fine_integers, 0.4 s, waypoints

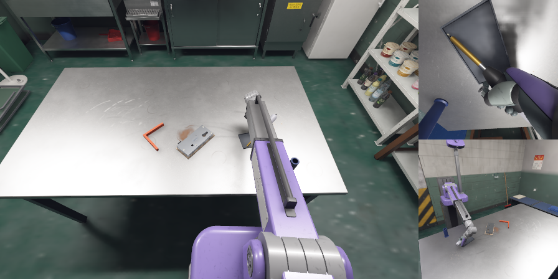R 650 -153 44, -71 -66 -24, 29 3 -96, 0, tips 36 65 102, 19 31 74, 5 29 74, -8 26 69, -20 27 69. Base. Head 1 55. Camera 29 172 894, 57 1 -82, 2 -100 0
65044,-15275,4420,-10561,-19359,16436,0,3625,6543,10177,1889,3146,7353,547,2856,7434,-835,2591,6856,-2010,2724,6873,0,0,0,171,9603

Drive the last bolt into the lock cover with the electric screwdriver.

64986,-15007,4397,-10686,-19375,16454,0,3426,7043,9878,1939,3038,6449,548,2851,7423,-832,2838,5203,-1734,2721,5178,2,3,0,157,9603
